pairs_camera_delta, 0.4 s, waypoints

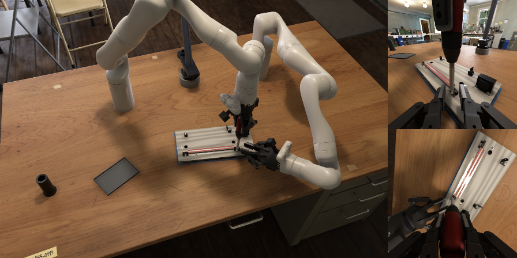R 169 -15 1214, 1 63 78, -55 -65 53, 32. L 209 78 1291, -80 -29 53, 57 -64 51, 26. Camera 1109, 0 -63 -77

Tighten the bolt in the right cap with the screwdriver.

R: position x=+0 y=+3 z=+4 grip=-32 | L: position x=+0 y=+0 z=+0 rotation rx=-0.2 ry=+0.2 rz=-0.4
